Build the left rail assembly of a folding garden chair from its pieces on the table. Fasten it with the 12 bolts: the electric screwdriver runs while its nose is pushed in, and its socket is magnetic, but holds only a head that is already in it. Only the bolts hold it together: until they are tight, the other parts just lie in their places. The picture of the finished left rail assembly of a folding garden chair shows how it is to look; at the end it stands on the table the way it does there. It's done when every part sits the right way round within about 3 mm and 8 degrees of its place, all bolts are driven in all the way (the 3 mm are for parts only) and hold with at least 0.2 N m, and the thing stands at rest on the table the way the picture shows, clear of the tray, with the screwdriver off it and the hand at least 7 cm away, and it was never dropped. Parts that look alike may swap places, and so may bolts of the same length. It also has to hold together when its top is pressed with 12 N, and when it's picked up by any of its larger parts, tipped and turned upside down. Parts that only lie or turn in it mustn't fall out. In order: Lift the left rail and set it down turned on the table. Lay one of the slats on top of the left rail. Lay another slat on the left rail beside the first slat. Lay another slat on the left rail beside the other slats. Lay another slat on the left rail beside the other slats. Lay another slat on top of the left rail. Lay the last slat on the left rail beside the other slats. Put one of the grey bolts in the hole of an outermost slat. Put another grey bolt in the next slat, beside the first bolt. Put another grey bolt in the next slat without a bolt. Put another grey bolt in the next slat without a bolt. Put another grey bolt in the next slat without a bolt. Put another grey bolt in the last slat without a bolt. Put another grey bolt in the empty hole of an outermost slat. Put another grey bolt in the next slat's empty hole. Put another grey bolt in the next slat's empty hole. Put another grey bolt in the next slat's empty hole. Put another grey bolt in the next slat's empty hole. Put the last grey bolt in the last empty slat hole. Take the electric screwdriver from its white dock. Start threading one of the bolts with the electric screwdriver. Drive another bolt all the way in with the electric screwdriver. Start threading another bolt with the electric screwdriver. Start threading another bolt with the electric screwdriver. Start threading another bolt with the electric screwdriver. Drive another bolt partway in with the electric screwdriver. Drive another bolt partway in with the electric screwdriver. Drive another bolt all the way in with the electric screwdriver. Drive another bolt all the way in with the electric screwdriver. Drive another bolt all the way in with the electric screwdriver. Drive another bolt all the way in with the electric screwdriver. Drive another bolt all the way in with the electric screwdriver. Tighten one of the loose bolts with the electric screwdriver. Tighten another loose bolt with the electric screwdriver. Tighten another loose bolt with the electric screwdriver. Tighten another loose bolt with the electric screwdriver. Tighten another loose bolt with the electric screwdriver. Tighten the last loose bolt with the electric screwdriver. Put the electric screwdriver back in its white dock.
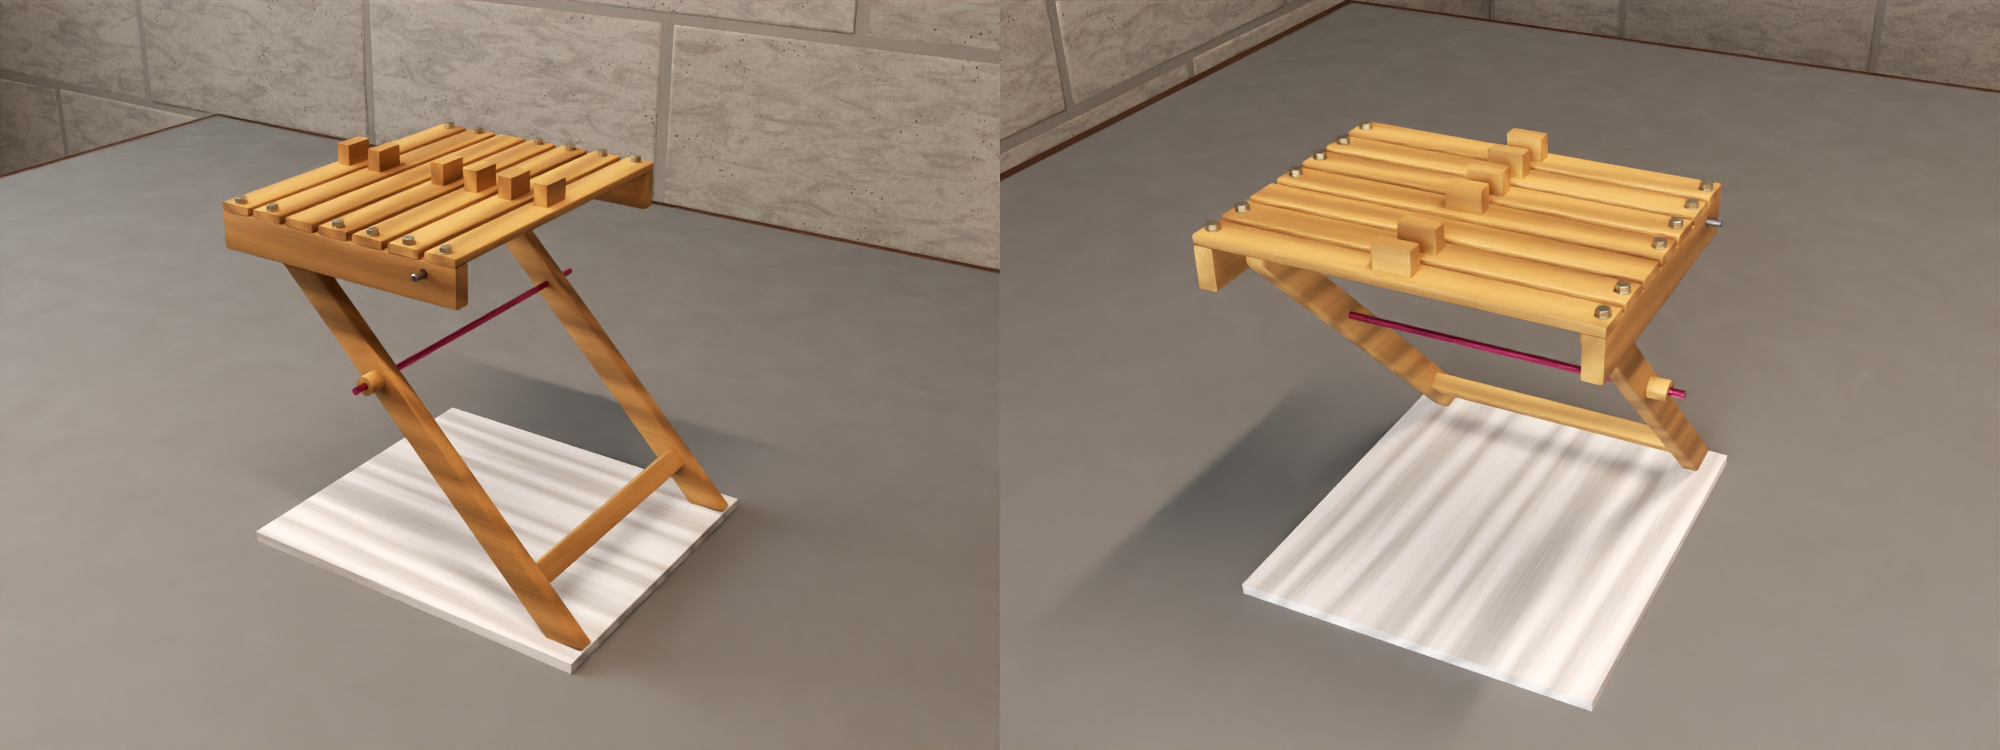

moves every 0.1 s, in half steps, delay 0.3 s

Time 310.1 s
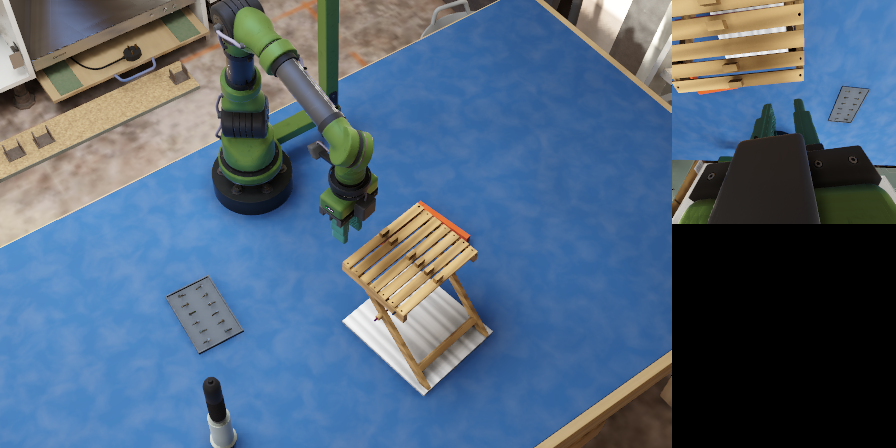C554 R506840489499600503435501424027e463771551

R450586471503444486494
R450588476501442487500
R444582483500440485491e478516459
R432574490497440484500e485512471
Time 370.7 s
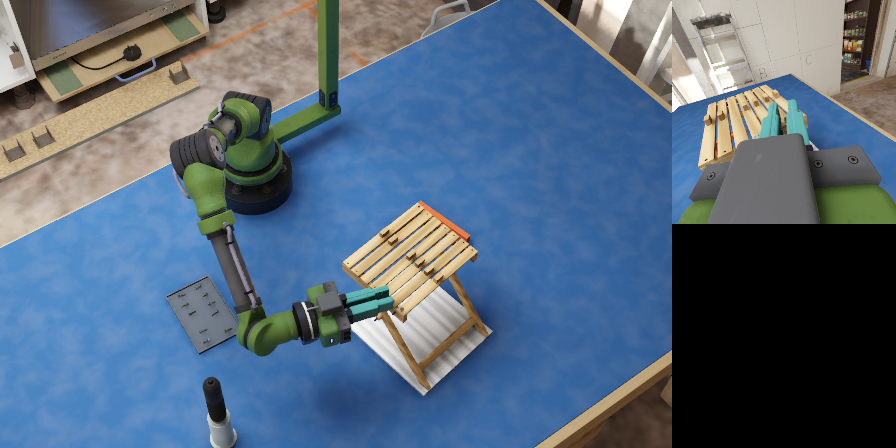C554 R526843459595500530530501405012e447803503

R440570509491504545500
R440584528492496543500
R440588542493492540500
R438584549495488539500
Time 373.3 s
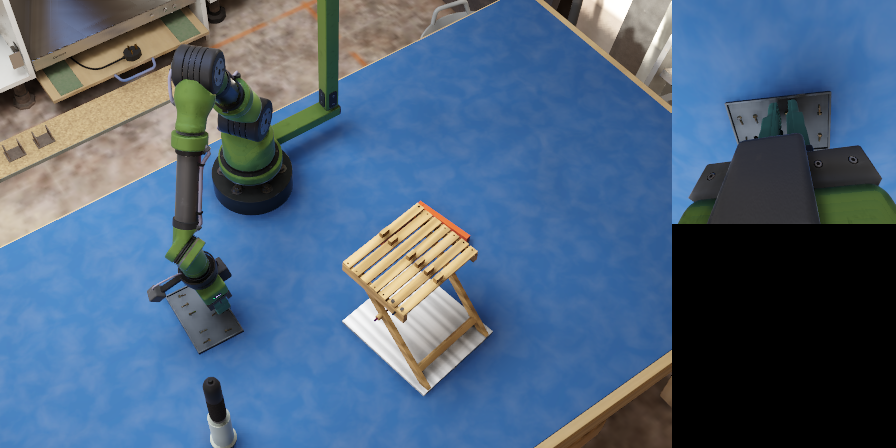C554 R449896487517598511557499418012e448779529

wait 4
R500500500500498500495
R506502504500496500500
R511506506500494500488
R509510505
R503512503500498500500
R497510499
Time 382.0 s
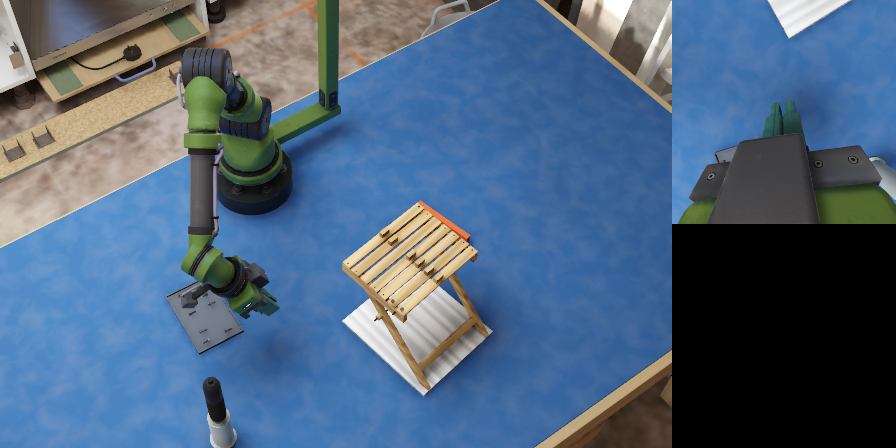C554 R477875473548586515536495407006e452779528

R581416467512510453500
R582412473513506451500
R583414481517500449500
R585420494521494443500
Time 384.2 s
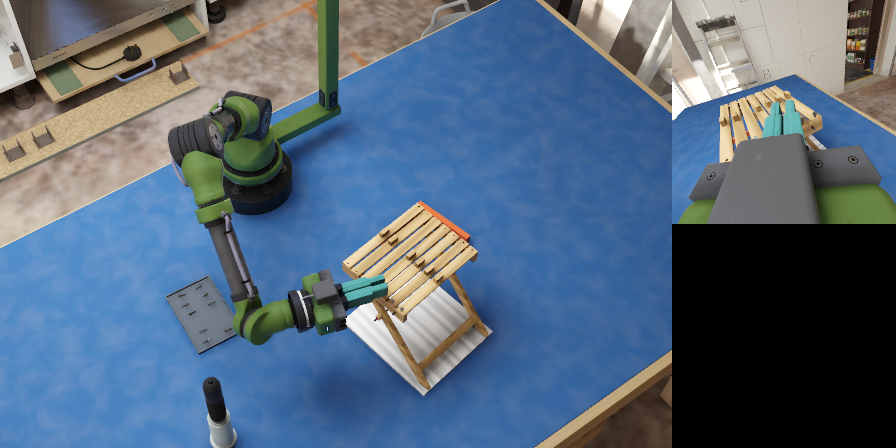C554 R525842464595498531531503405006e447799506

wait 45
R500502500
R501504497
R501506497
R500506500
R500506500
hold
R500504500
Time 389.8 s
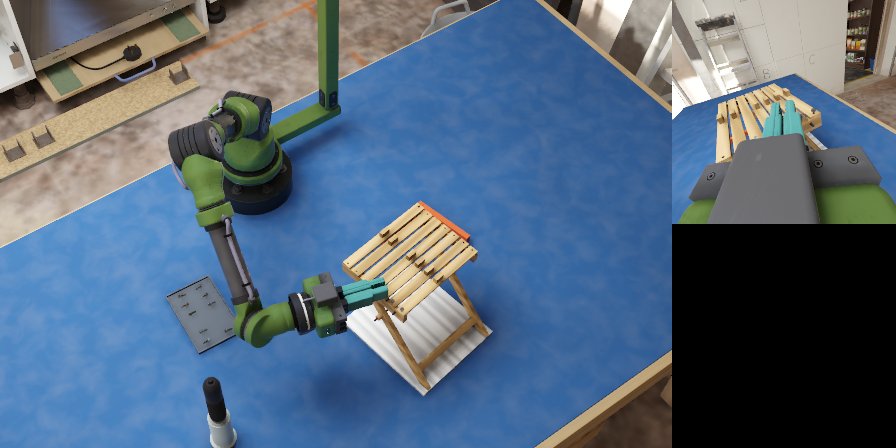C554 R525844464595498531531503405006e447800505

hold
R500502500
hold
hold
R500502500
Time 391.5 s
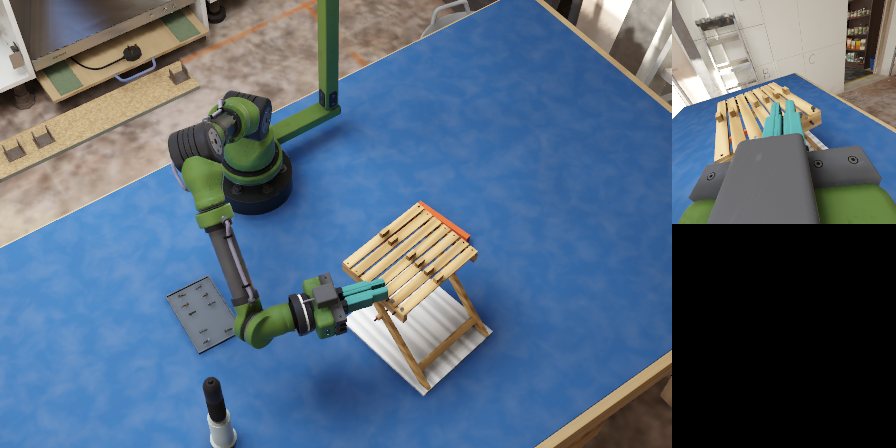C554 R525844464595498531531503405006e447800505

R500502500
R500504500
hold
hold
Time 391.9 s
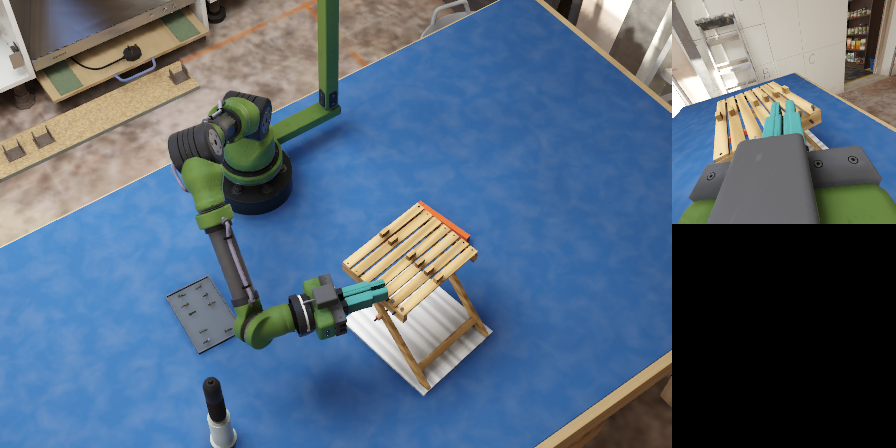C554 R525845464595498531531503405006e447800504

hold
R500502500
hold
hold
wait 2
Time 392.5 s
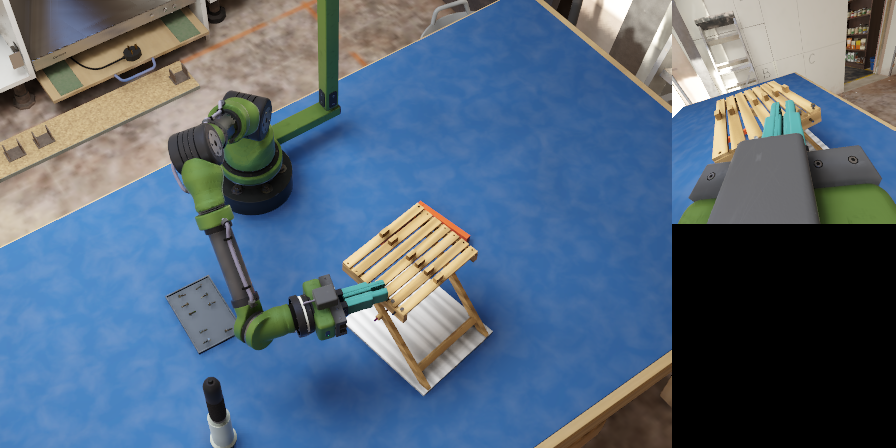C554 R525846464595498531531503405006e447801504

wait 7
R500502500500500500515
R500502500500500500506
hold
hold
hold
hold
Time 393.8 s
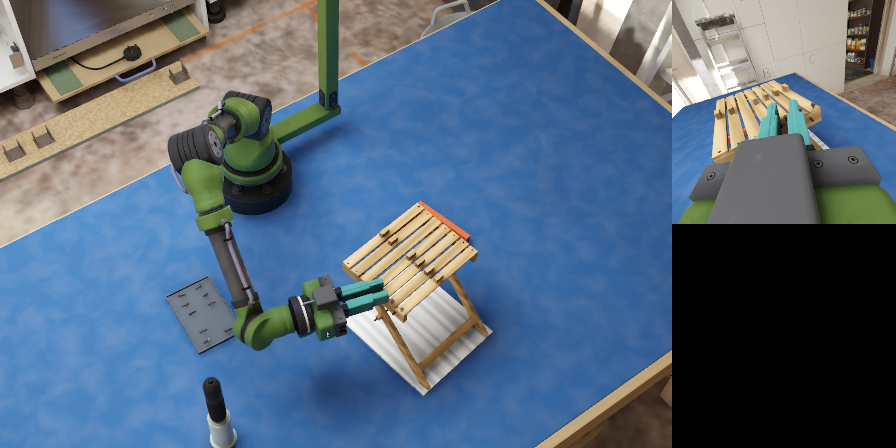C554 R525846464595498531531503405021e446801504

hold
hold
hold
hold
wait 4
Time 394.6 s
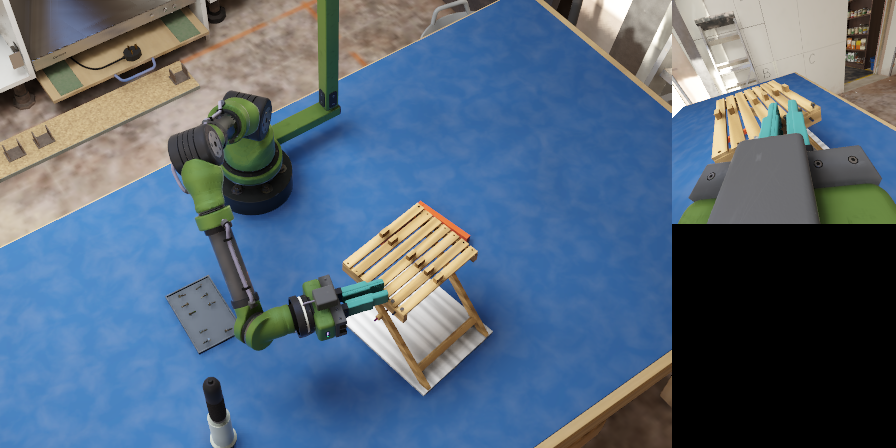C554 R525846464595498531531503405012e447801504

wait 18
R500498500
R495494498
R487486495
R468480486500504509500
R448478477498508520500
R432500475496514537500
R426530480492516552500
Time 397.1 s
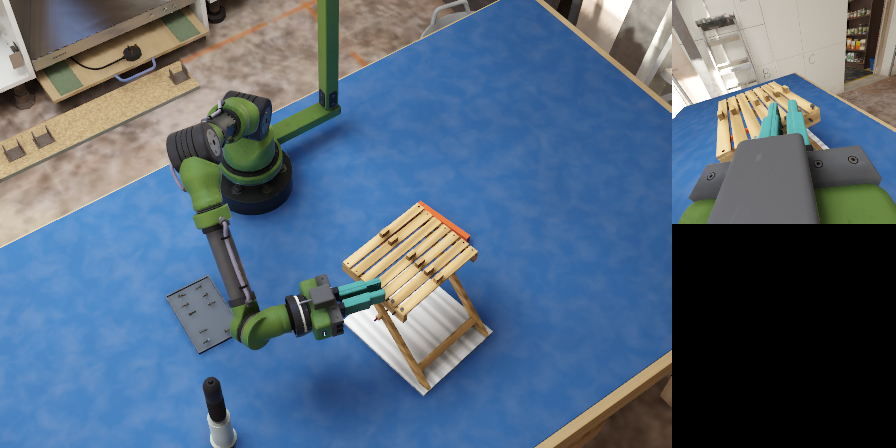C554 R523844463595499531531503405012e446800504

R422558497489512559500
R419574515484504559500
R419582529485496555500
R422582536487492549500
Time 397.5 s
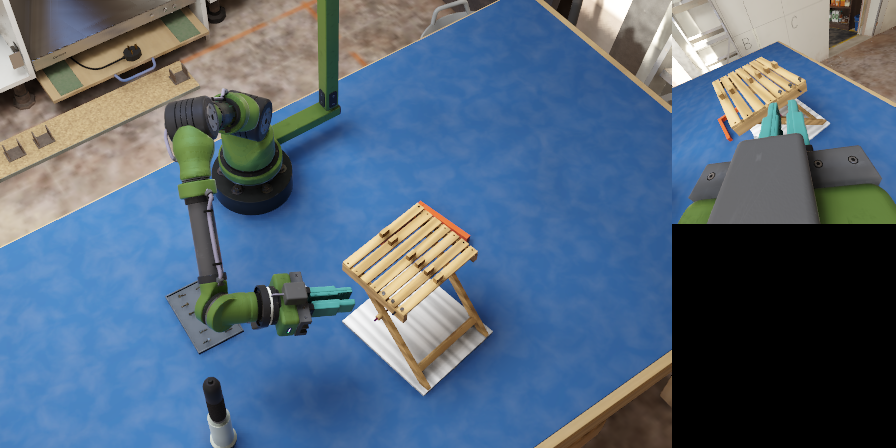C554 R508846459593529521520507402012e445792512

R419576540487490545500
R415568541488488542500
R409560542489490540500
R406554541488490538500
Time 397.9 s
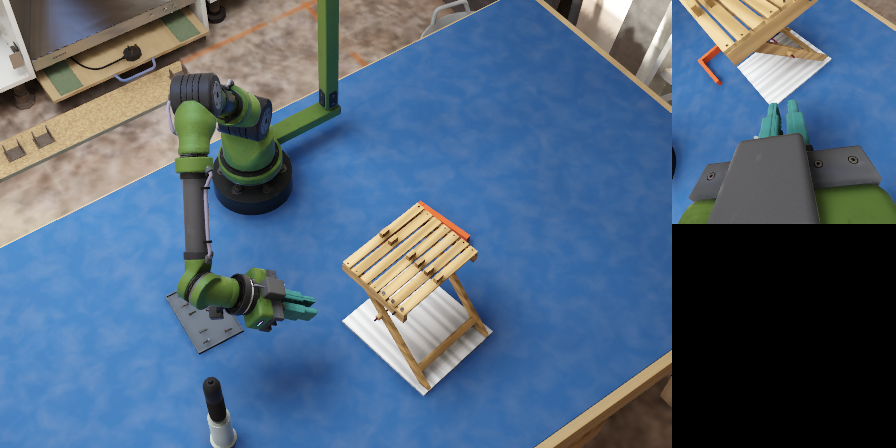C554 R491864465575564518520504402012e447785520

R401546539487490534500
R399538539487490530500
R398534540489490529500e502486525
R401530543490488526500e511488521
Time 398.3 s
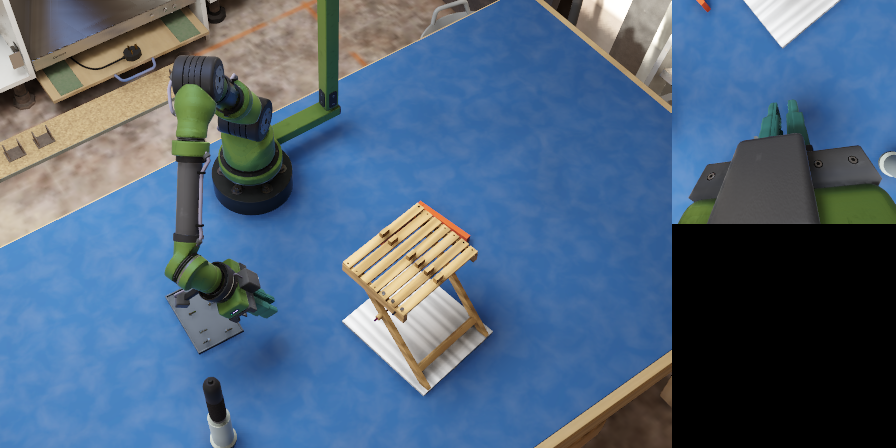C554 R471876474552584515527501404012e448781526

R402530545490484526500
R405530548491482526500
R422538541494484520500
R446548530496488515500
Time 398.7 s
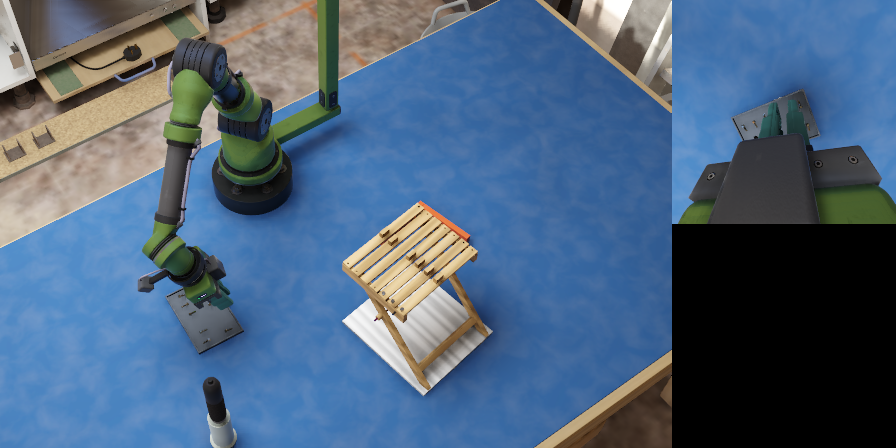C554 R450883483533594511534499406012e448778531

R470546517498494510500
R487534506498498505500
R496518502
R500506500
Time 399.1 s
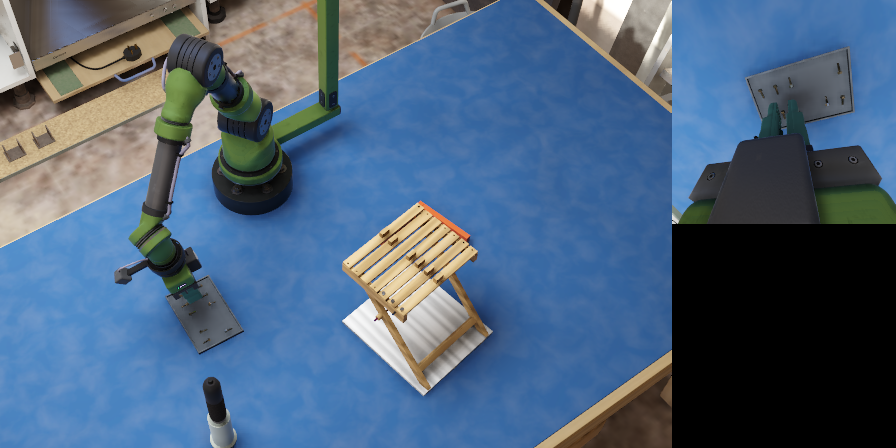C554 R435892490519598509544500410012e447778532

hold
hold
hold
hold
hold
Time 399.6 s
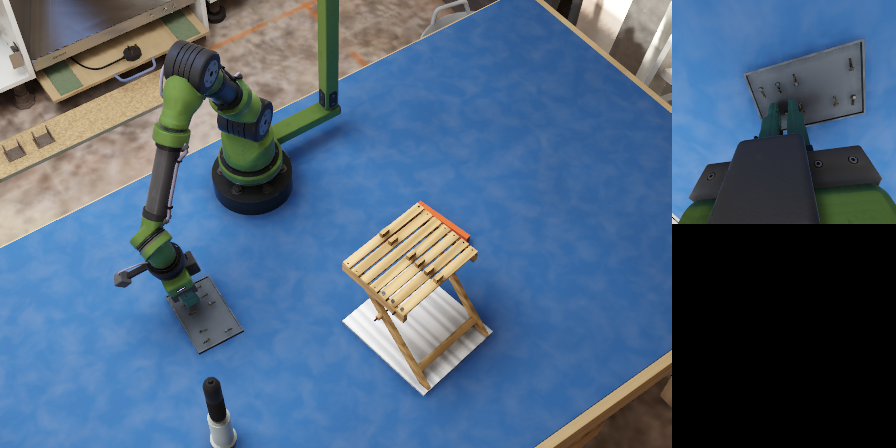C554 R434896491518598508545500410012e445779530

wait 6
R500502500
R502510499500496500500
R502514499
R500514500500496500500
R498512501
R501510502
R501506502
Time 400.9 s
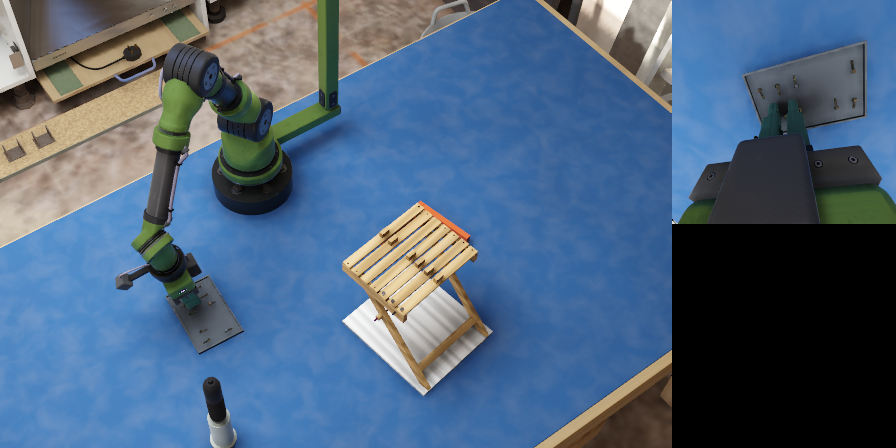C554 R434898491518598509546500411012e445780529

hold
R500502500500500500488
hold
hold
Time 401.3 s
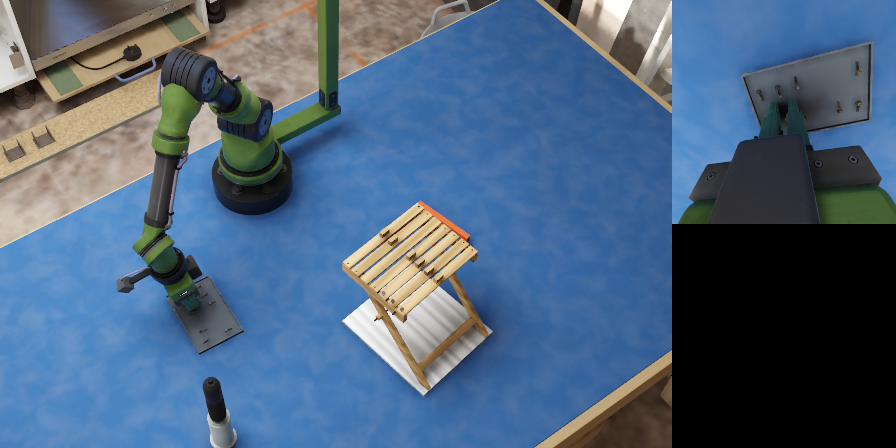C554 R434899491518598509547500412012e444781528

hold
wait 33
R502496499
R502486499
R507468497501502497500
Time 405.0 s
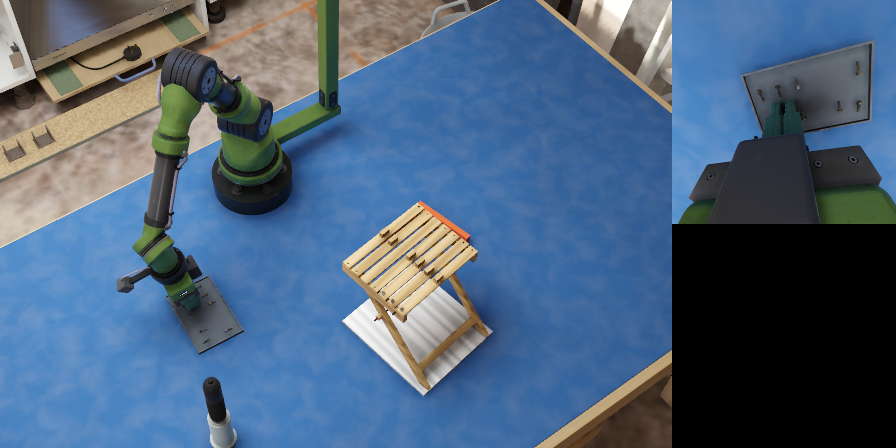C554 R434899491517598509547500412006e444781528

R518450490502504495500
R540442481504506489500
R568446470505512482500
R590454461507516477500
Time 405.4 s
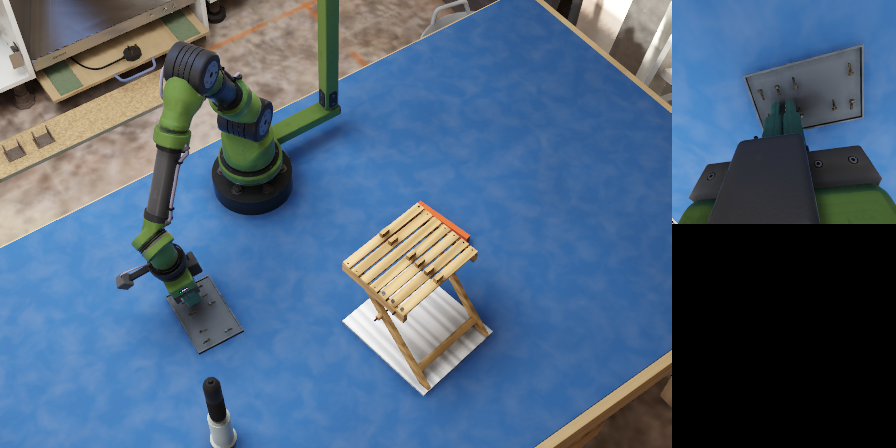C554 R435895490519598509546499411006e445779530

R598458459510518474500
R598458459511516471500
R598454459511516469500
R599450461511516469500
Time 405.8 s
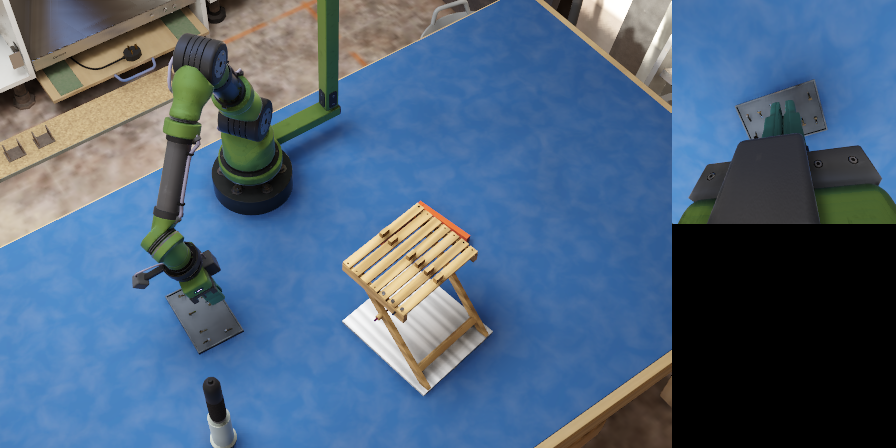C554 R451884484532594511538498407006e449777533

R597446462512516468500
R593440464513514464500
R592436466512512462500
R590430467511510460500
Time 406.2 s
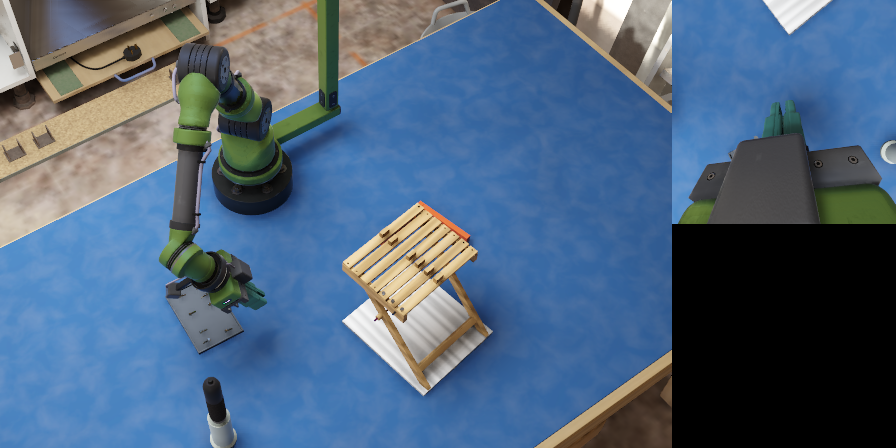C554 R472873475553584514526499403006e450779529

R587424469510508458500
R582420473511506456500
R581418476512502453500e503514477
R582420484512498447500
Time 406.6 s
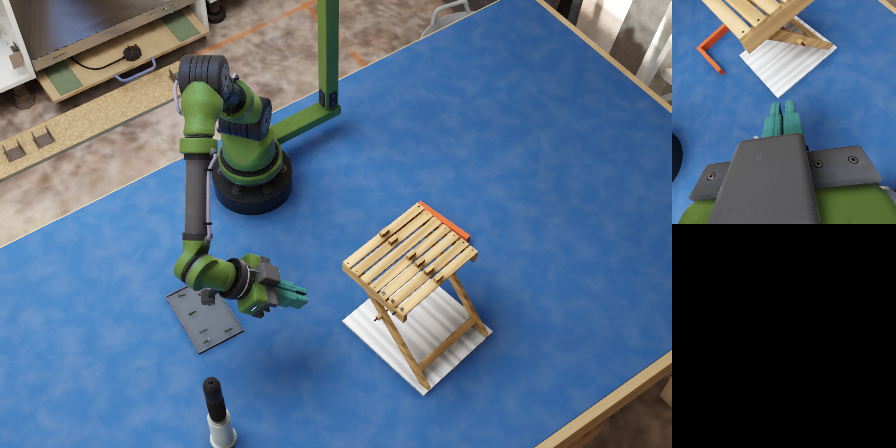C554 R491859468575564515518502402006e450781526

R585424496512492442500
R578446510509486441500
R565486524508484448500
R543516525507486462500
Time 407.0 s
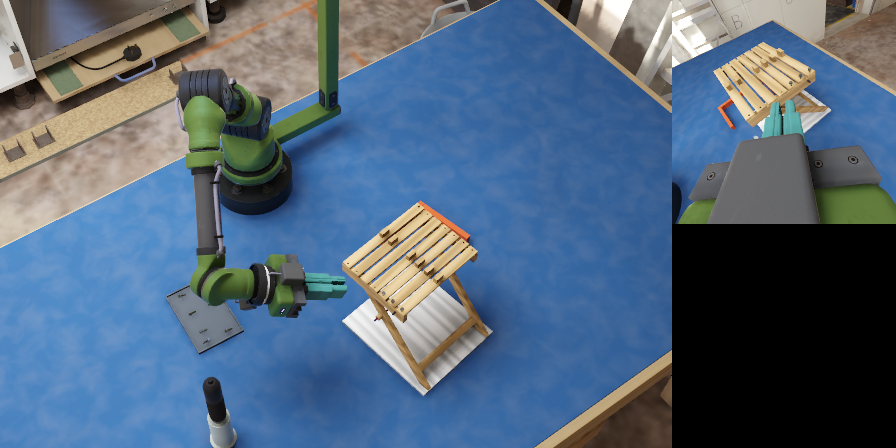C554 R509842464593531520520505402006e451784521

R520528515503492481500
R504524505
hold
R500504500
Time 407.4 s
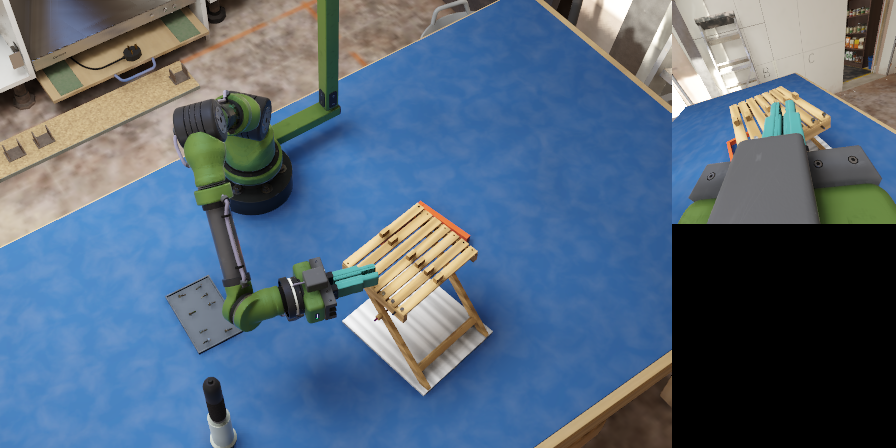C554 R521839468595498531531502405006e449793511

hold
hold
hold
hold
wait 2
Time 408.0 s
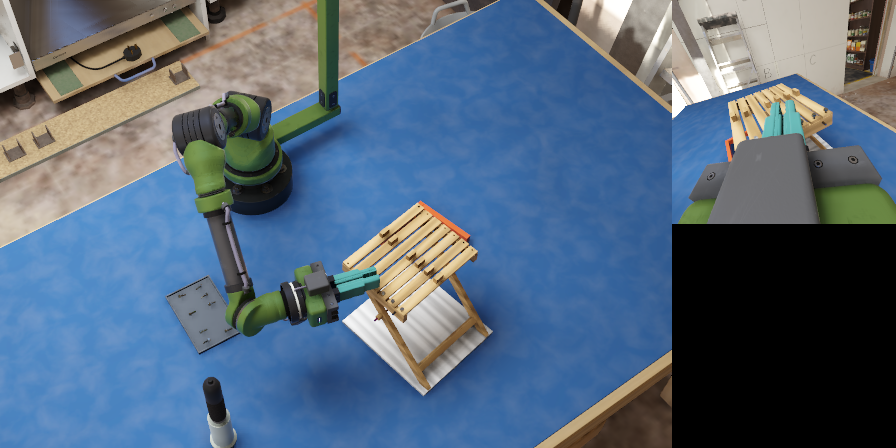C554 R522842468595498531531501405006e448795509

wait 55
R500502500
R499506498
R499508498e489508494
R500506500
R500504500
R500504500
R500504500
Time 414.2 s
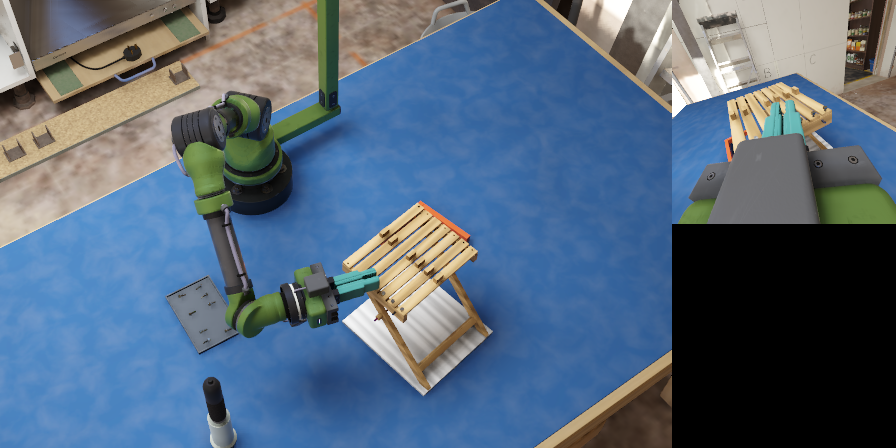C554 R522843468595498531531501405006e447796508

hold
R501502502
R500502500
R500502500
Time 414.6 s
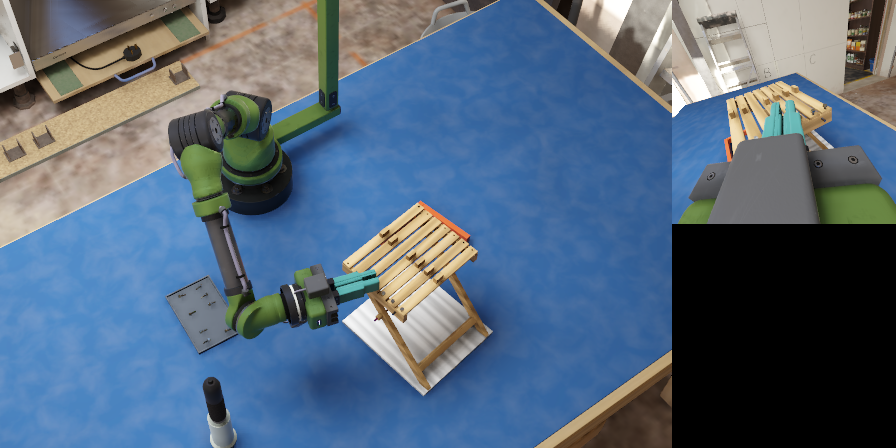C554 R521843468595498531531501405006e447796508

hold
R500502500
hold
hold
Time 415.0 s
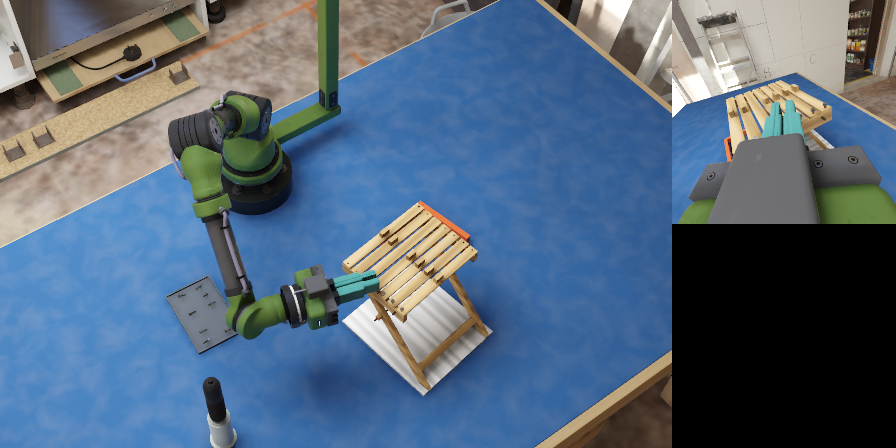C554 R522844468595498531531501405006e447796508

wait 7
R500502500
hold
R500504500
R500504500
R498504501
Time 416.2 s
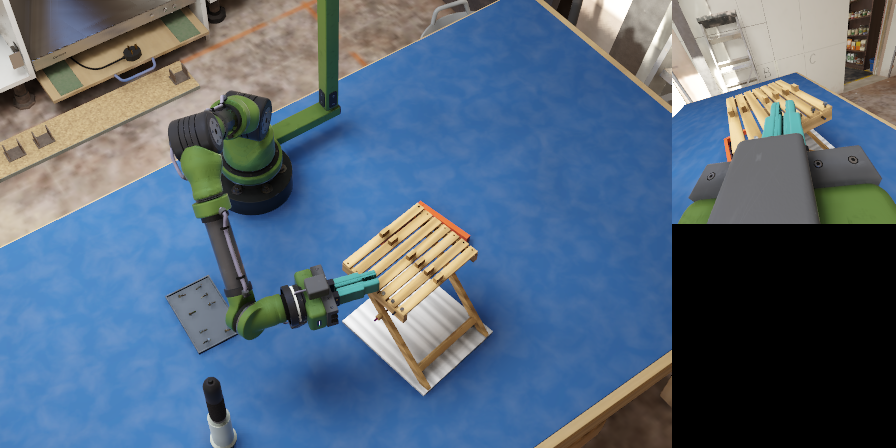C554 R522844468595498531531501405006e447797507

hold
hold
R500502500
hold
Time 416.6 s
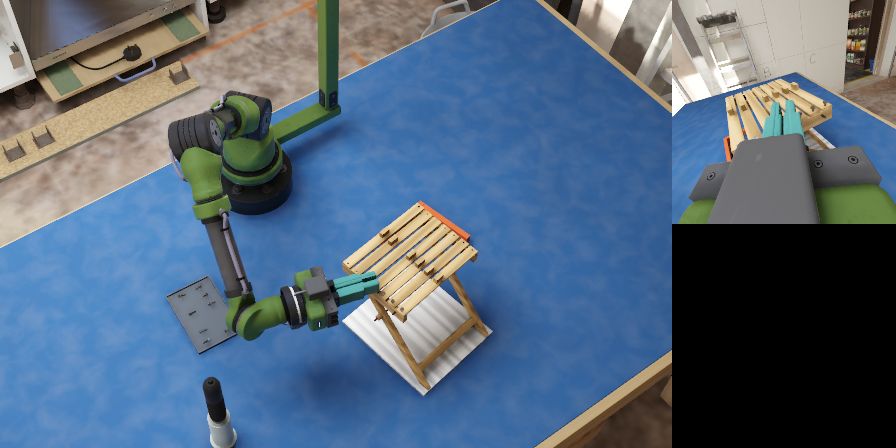C554 R521845468595498531531501405006e447797507

hold
hold
R500502500
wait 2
R500502500
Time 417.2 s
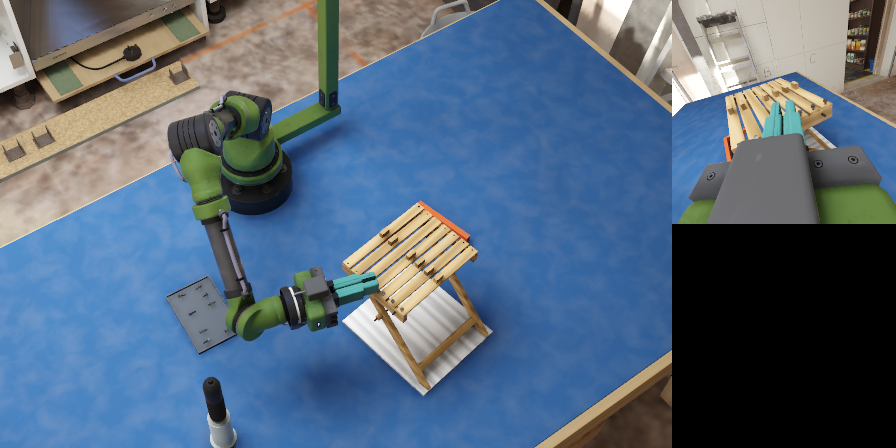C554 R521845468595498531531501405006e446797507

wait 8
R500502500500500500514
R500502500500500500506
hold
hold
hold
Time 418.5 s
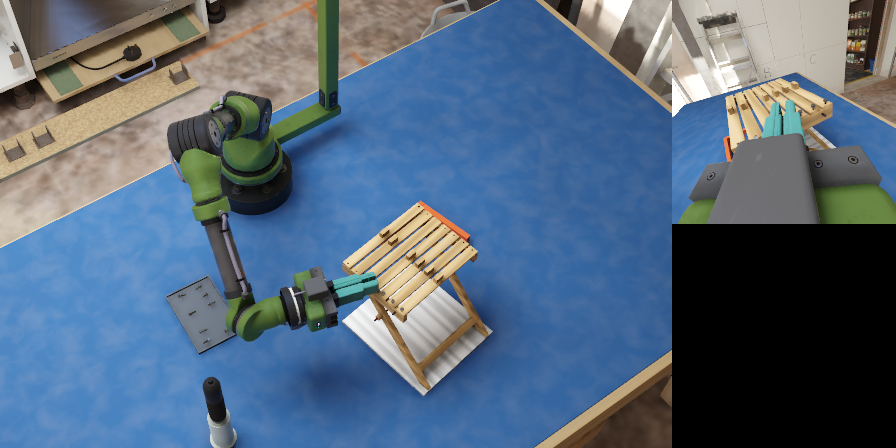C554 R521845468595498531531502405006e446797507

hold
hold
hold
hold
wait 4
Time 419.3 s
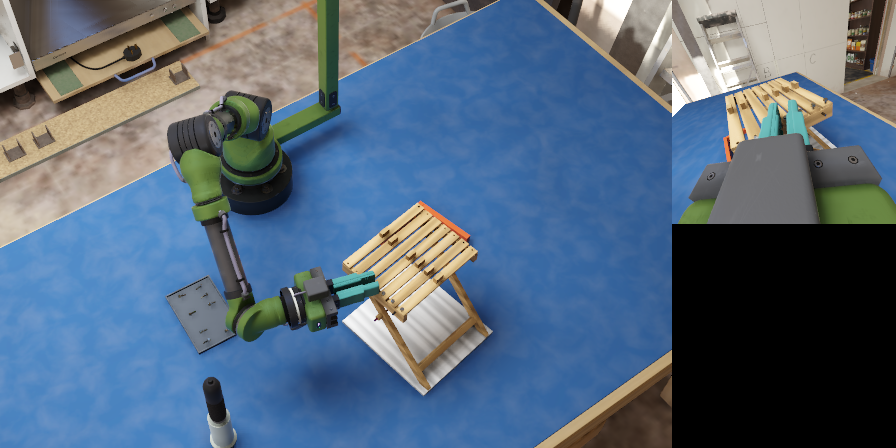C554 R521846468595498531531501405012e446797507

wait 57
R495494498
R488486497
R475480487508502508500
R463480479519506518500
R460490474532510529500
R466506473542514541500
R471518478546516545500
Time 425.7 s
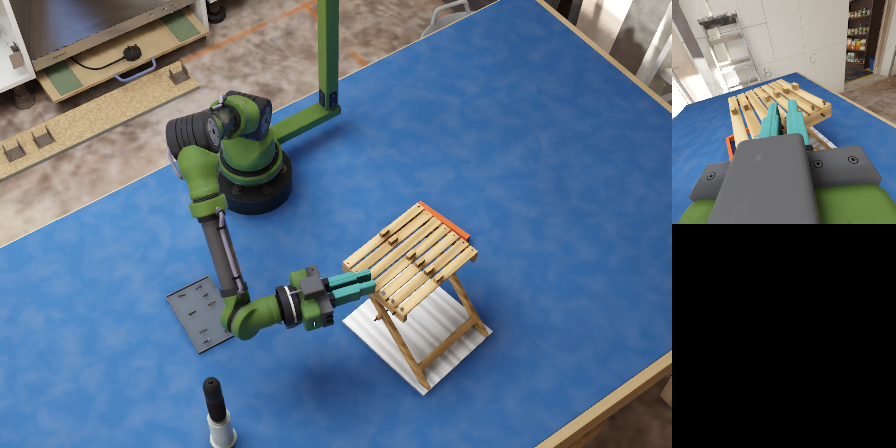C554 R519843467595499531531504405012e446796508

R470522482547518547500
R471528489543520549500
R469536494541522550500
R465546500539524550500
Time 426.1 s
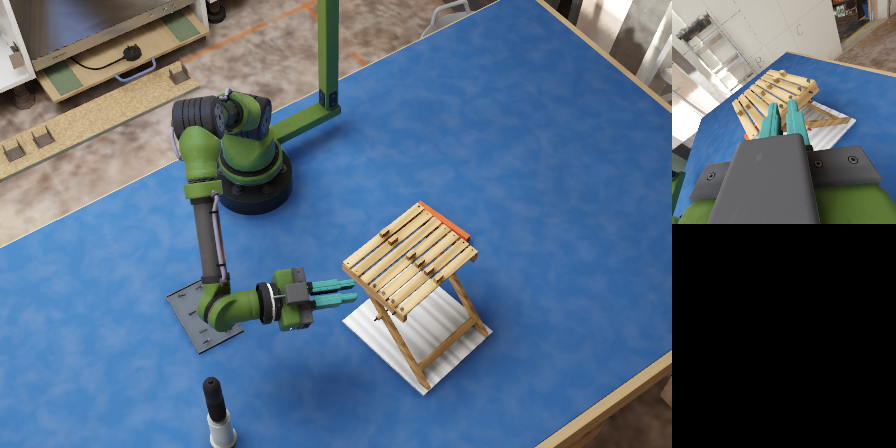C554 R511844462595518524516537409012e449791513

R461552506536524552500
R457556512532526554500
R453560516530528554500
R446562517528530555500
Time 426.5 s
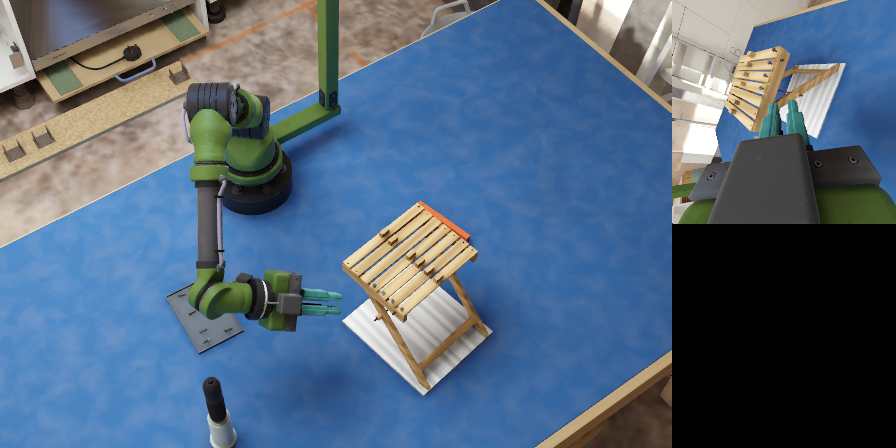C554 R504851460587545519483564425012e454786517

R442562517526534554500
R439558516521538554500
R435552515518542551500
R431544512516548546500
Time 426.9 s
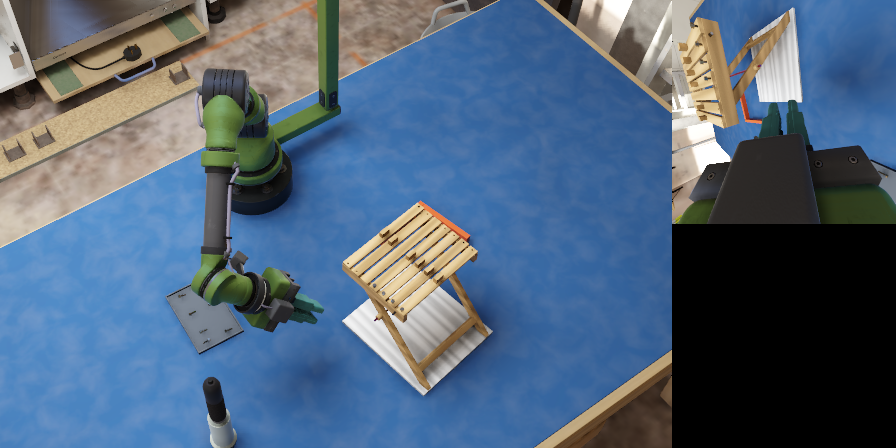C554 R494864463567572516444564448012e460783521

R429538511514552542500
R430530509512556536500
R430526509508558534500
R430522509505560531500
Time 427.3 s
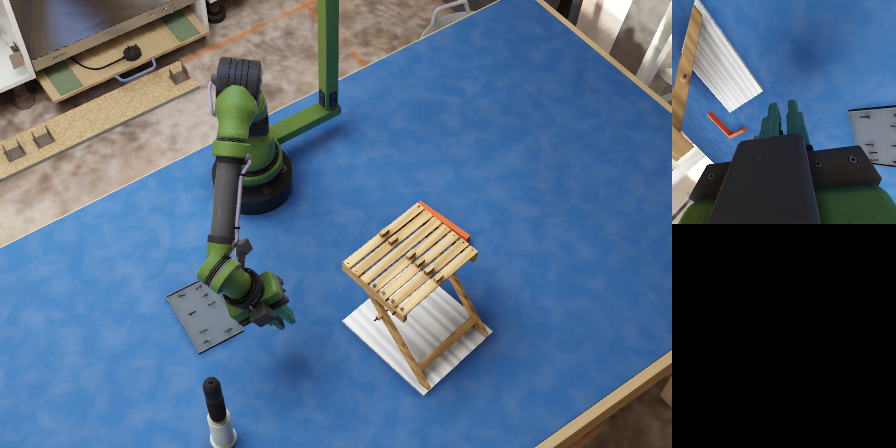C554 R480875466541591511412542479012e465781525

R430520509502562530500
R425520509499562529500
R422520512495562528500
R421520513489562529500
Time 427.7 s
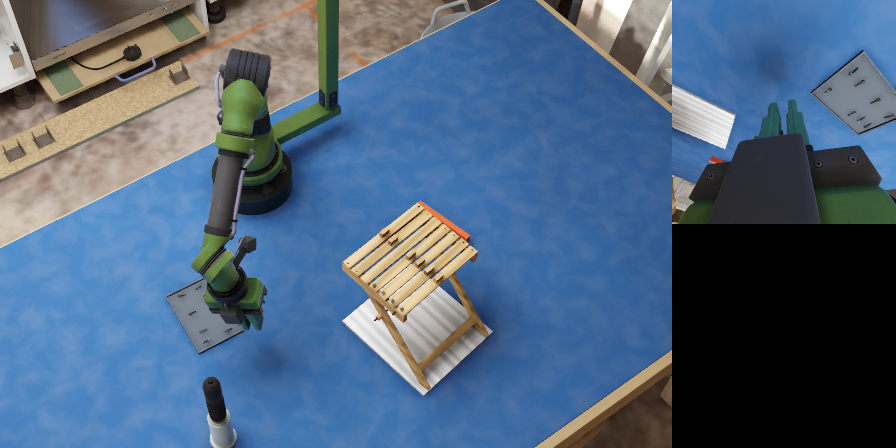C554 R465881468520598504404519521012e468780527

R421520515484560529500
R435528511484548524500
R456540508487532516500
R474542505491518508500
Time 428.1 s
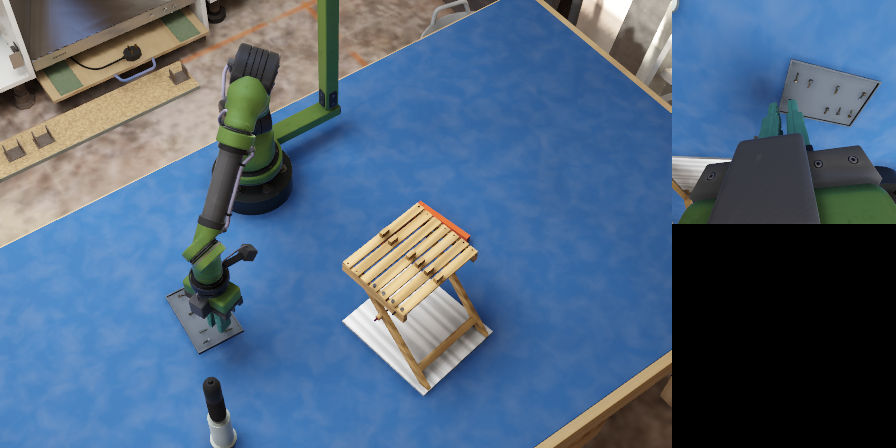C554 R448886470499600495422502562012e472779529

R488534503
R498520501
hold
hold
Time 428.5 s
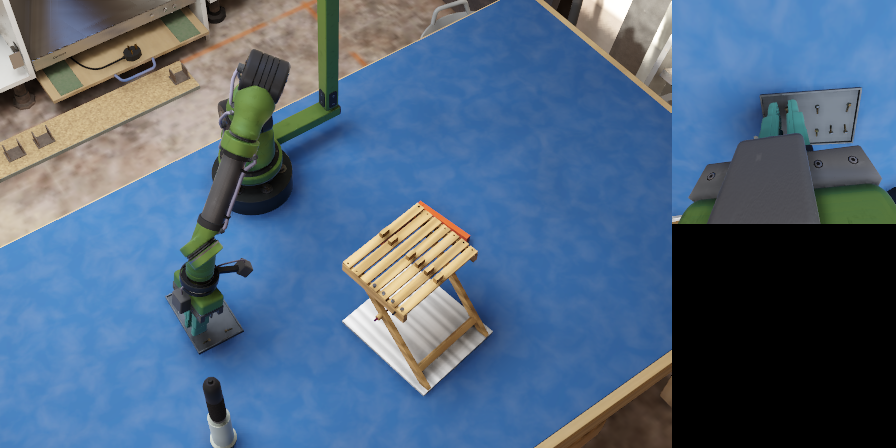C554 R437893472485598488441500580012e475781526

hold
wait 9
R500504500500502500500
R500510500500506500500
R502514499500510500500
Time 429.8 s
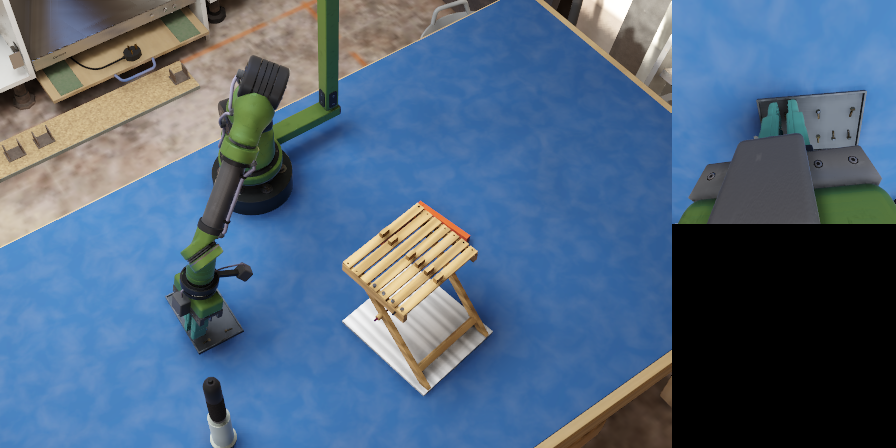C554 R437896472484598488441501581012e475782524

R500514500500510500500
R500512500500506500500
R500510500
R500506500
